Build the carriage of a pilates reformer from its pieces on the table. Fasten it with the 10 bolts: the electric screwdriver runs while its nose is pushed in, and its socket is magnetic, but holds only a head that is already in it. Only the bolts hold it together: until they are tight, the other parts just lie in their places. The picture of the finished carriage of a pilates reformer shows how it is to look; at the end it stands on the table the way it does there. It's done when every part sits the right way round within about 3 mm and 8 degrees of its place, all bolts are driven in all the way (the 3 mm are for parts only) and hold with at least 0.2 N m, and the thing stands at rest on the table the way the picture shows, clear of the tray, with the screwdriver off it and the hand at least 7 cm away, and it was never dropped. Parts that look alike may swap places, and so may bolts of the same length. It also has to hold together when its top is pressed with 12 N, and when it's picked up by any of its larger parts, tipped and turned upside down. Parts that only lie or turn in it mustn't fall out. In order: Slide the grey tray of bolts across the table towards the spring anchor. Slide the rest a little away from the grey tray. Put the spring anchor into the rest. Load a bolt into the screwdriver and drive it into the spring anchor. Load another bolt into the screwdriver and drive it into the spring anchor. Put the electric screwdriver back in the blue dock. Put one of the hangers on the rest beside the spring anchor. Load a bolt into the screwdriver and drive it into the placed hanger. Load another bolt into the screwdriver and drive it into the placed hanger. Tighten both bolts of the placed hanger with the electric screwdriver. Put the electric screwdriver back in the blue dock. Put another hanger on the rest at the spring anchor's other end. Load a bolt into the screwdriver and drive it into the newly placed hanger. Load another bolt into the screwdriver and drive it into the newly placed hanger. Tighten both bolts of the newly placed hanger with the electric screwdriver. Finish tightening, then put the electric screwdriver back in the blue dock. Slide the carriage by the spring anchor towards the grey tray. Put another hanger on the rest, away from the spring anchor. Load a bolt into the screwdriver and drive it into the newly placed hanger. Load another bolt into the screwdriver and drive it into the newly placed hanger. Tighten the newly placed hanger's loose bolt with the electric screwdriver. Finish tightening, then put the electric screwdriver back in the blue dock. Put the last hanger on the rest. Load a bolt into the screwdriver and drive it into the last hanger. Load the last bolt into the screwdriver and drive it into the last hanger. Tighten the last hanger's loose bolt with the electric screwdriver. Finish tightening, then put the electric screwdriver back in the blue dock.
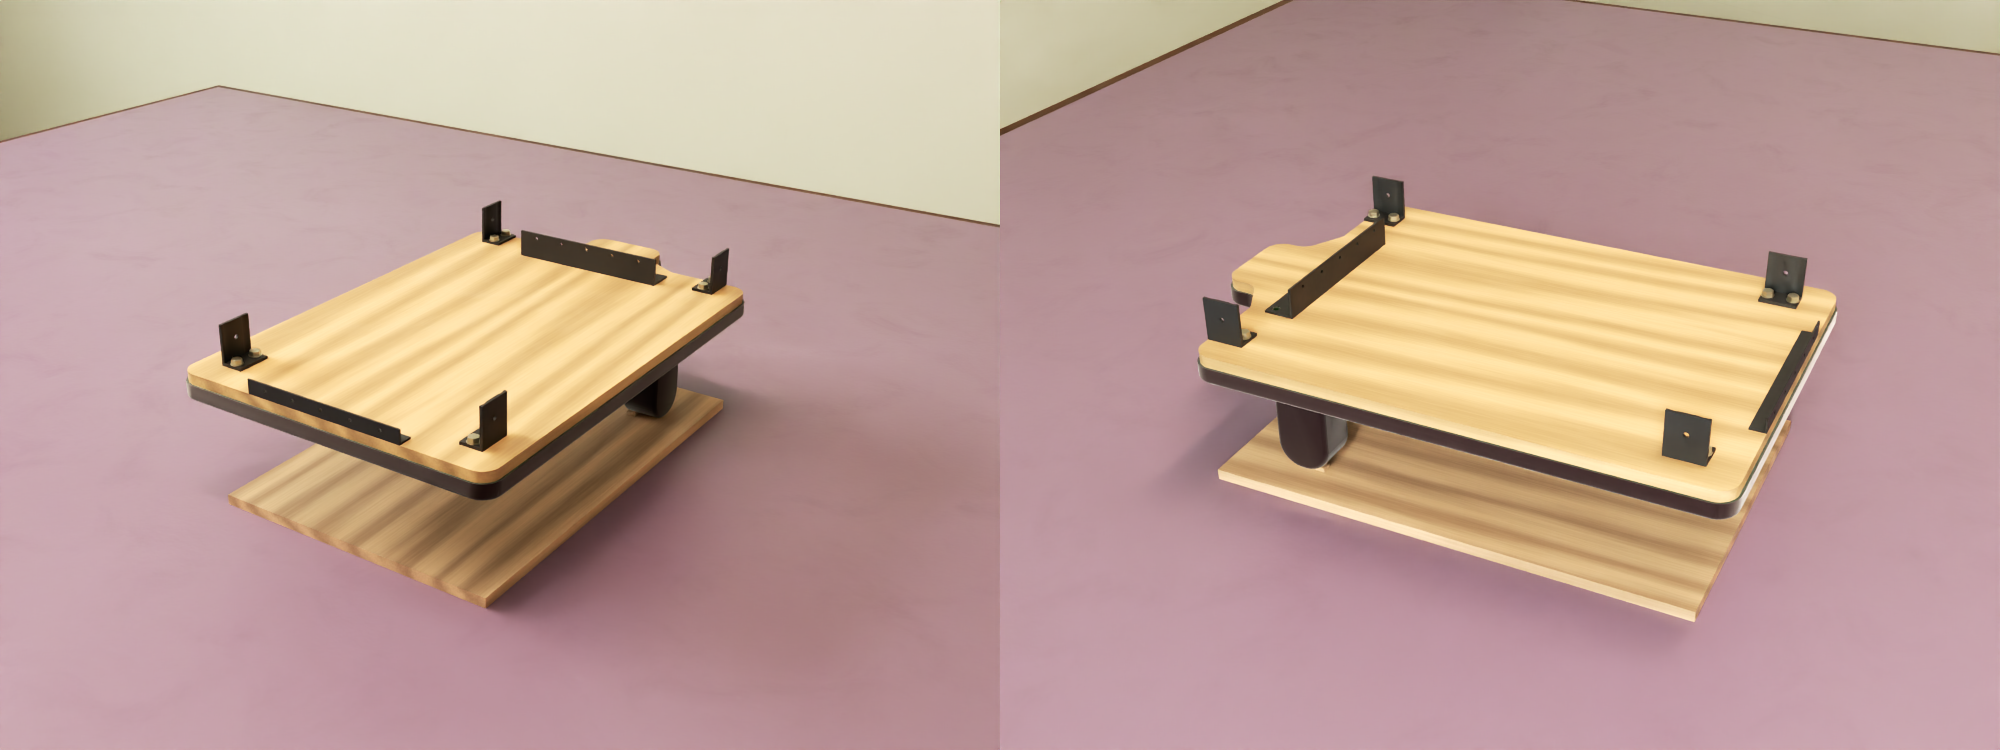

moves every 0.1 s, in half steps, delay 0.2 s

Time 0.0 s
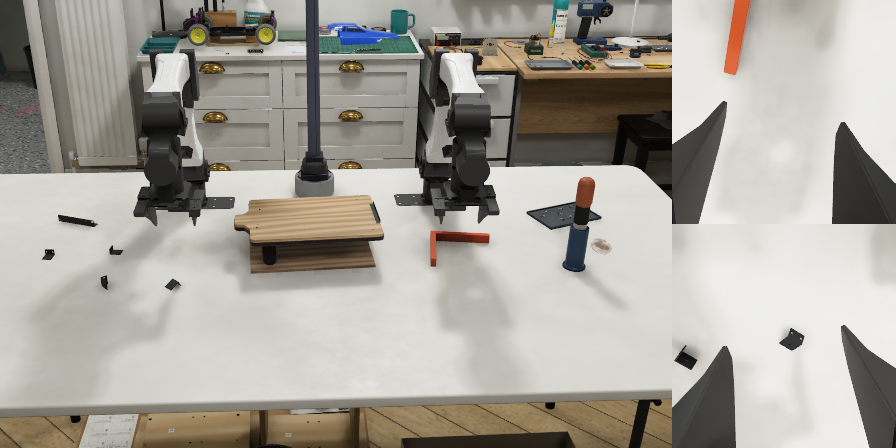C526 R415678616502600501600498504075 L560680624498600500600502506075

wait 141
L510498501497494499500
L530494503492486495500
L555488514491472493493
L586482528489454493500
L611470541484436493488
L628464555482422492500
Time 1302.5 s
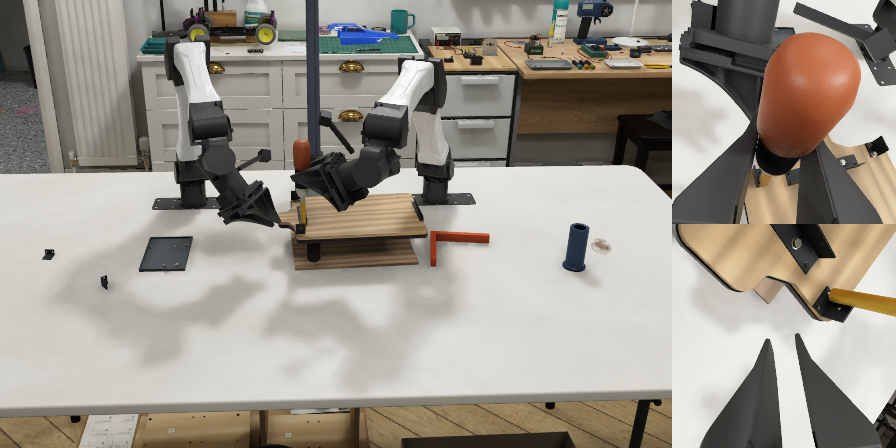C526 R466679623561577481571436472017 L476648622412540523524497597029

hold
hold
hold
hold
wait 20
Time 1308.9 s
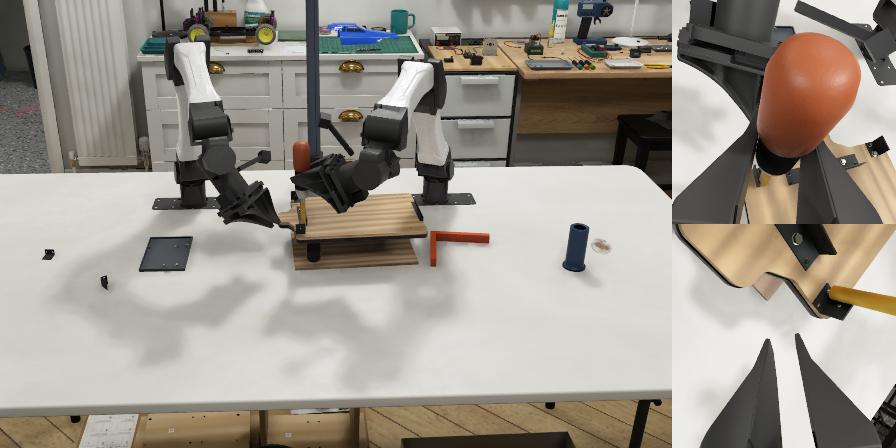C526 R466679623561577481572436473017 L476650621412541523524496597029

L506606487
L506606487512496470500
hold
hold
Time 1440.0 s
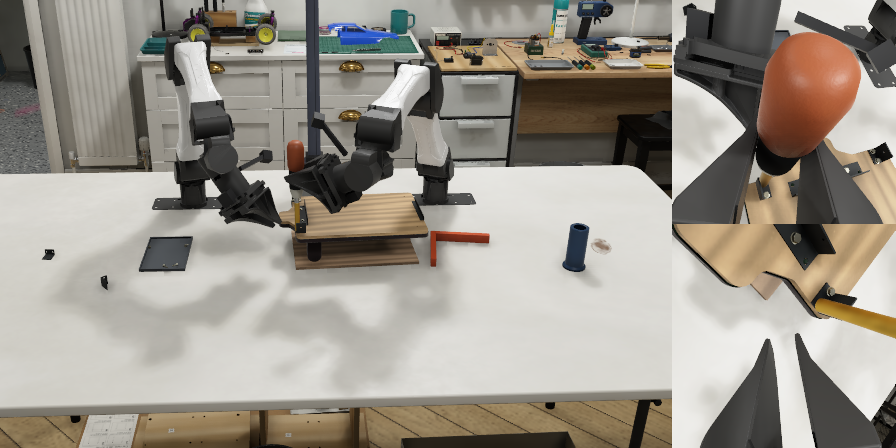C526 R466679623561577481572436472017 L473648622412540526527497596029

hold
hold
hold
hold
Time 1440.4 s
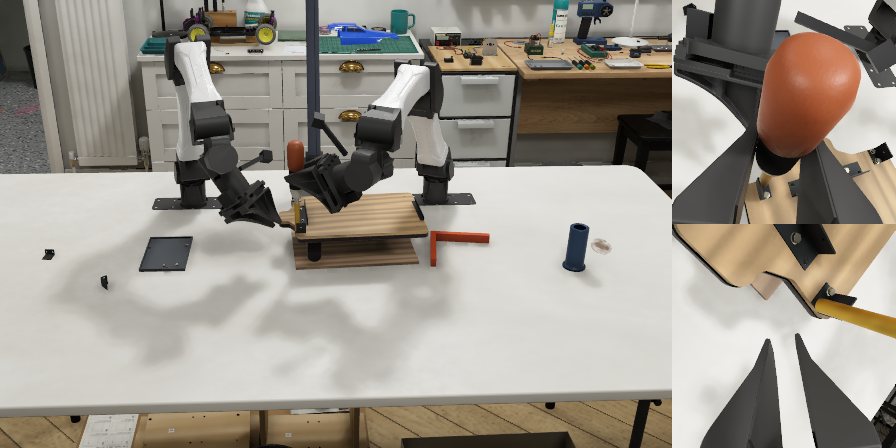C526 R467679623561577480572436472017 L473648622412540526527497596029

hold
hold
hold
hold
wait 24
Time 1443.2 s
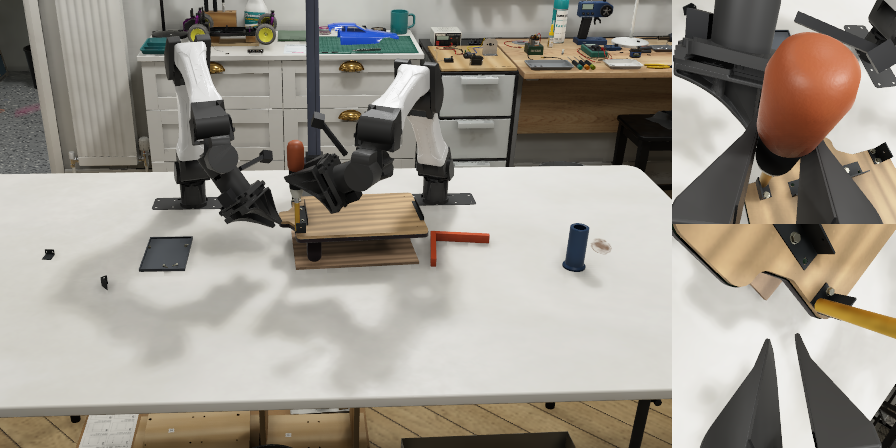C526 R467679623561577480572436472017 L473648622412540526527497596029

hold
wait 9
L500444512488504514500
L498492504497502502500
L498552492506498487500
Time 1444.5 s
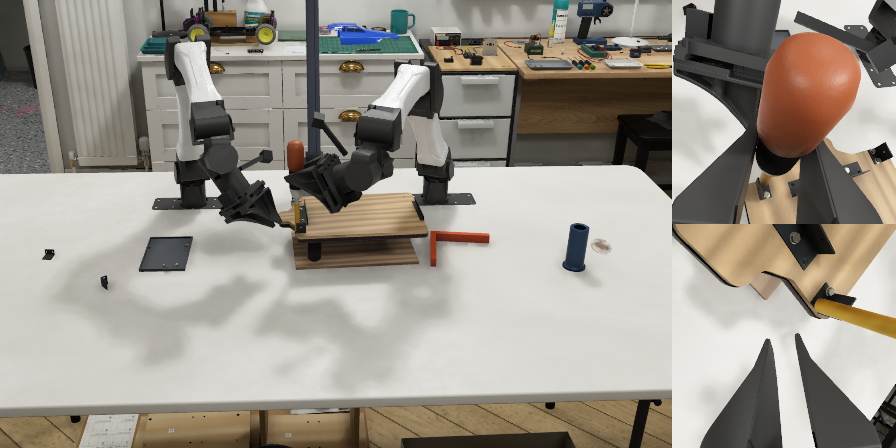C526 R467679623561577480572436472017 L473648622412540526527497596029

L499584487511498479500
L500602484514498473500
L500604484
L501598486512498474500
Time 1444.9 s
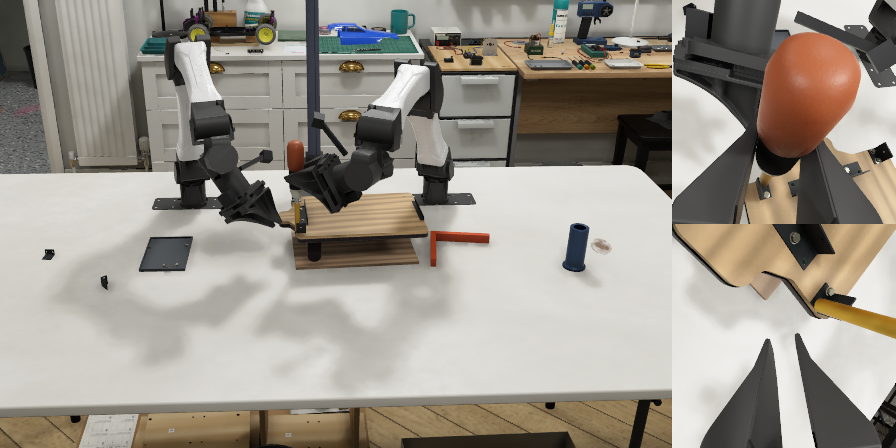C526 R467679623561577480572436472017 L473649622412540527527496596029

hold
hold
L503592489511498475500
L502586492
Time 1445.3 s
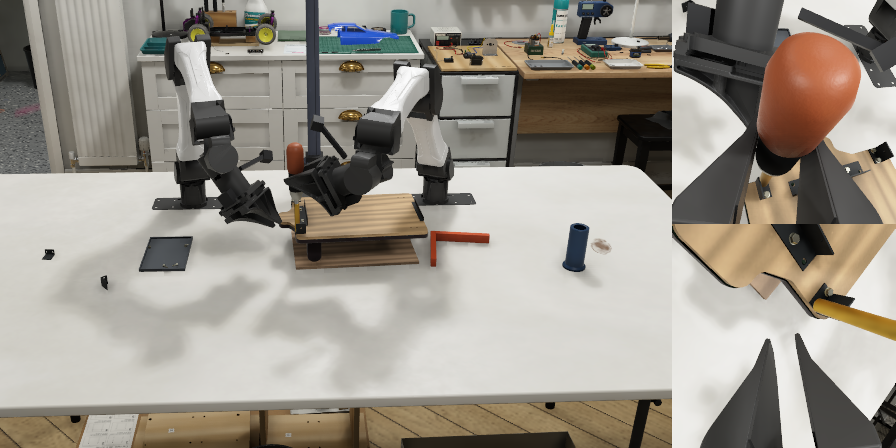C526 R467679623561577480572436472017 L473651621413541527527494596029

L502524499502500492500
L499446510490502511500
L499422514487502517500
L500422516484502516500
